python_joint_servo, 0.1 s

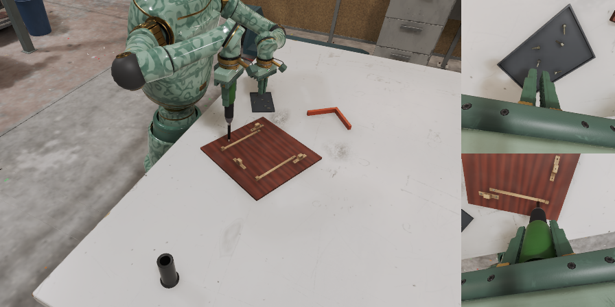R joints 124 64 -95 124 145 -118 100, 423 -276 214, -1 0 -100, -1 -100 0, 36. L joints 71 25 -69 119 118 -137 -66, 409 72 50, -1 -1 -100, -39 -92 1, 7. Torso joints 216. Base. Camera 815 -1074 792, -32 66 -68, 90 44 0
right.servo_j([2.163, 1.124, -1.662, 2.167, 2.526, -2.057, 1.751])
right.gripper.move(0.036)
left.servo_j([1.231, 0.434, -1.208, 2.076, 2.058, -2.398, -1.148])
left.gripper.move(0.007)
torso.move(0.216)
base.move(0.000, 0.000, 0.000)

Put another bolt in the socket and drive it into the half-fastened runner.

right.servo_j([2.160, 1.124, -1.662, 2.167, 2.524, -2.056, 1.750])
right.gripper.move(0.001)
left.servo_j([1.177, 0.424, -1.189, 2.066, 2.031, -2.433, -1.193])
left.gripper.move(0.009)
torso.move(0.217)
